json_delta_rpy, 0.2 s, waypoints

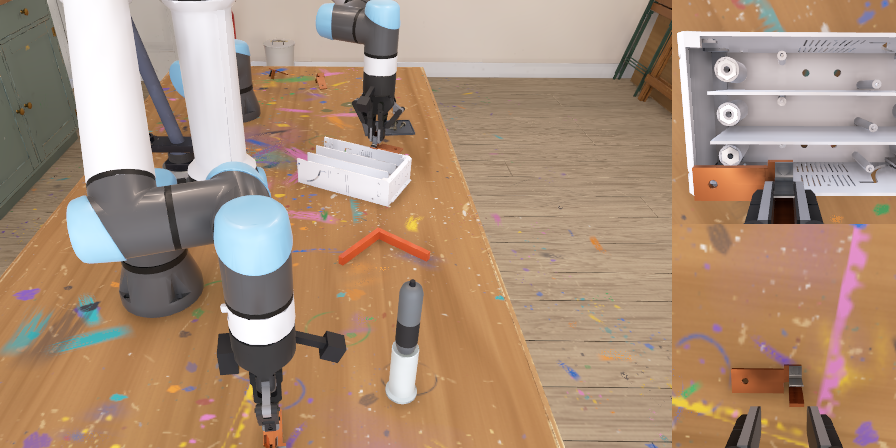R 305 -743 852, -1 1 -100, 13 -99 -1, 32. L 479 24 884, -1 0 -100, -89 45 0, 12. Camera 396 -1186 1437, -1 83 -56, 100 1 0

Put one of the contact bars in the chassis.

{"right": {"position": {"x": -0.1, "y": 0.0, "z": 0.0}}, "left": {"position": {"x": 1.0, "y": -1.0, "z": -8.0}, "rotation": {"roll": -0.3, "pitch": -0.2, "yaw": 0.0}, "grip": 0.00}}
